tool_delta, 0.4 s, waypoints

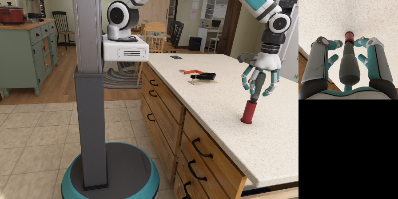R 460 269 753, 1 100 -1, 83 0 56, 60, tips 0 -37 146, 37 -12 147, 23 31 147, -22 31 147, -37 -12 147. Base. Camera 1184, 3 41 91, 100 -6 0

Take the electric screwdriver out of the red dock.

R500501511500500500501t500500500i500500500m500500500r499500500l499500500 B500500500
